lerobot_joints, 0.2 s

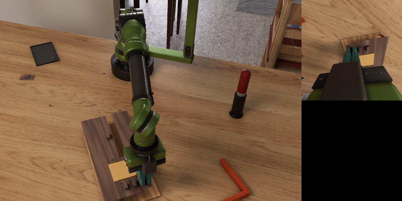R joints -21 58 5 48 -30 88 -39, 537 225 79, 0 -1 -100, 61 -80 0, 7. Camera 1050 395 856, -70 -21 -68, -29 96 1
{"j1.pos": -20.7, "j2.pos": 58.1, "j3.pos": 4.9, "j4.pos": 48.2, "j5.pos": -30.2, "j6.pos": 88.1, "j7.pos": -38.7, "grip.pos": 7}

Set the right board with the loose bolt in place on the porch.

{"j1.pos": -20.6, "j2.pos": 58.2, "j3.pos": 4.9, "j4.pos": 48.5, "j5.pos": -30.0, "j6.pos": 87.6, "j7.pos": -38.5, "grip.pos": 0}
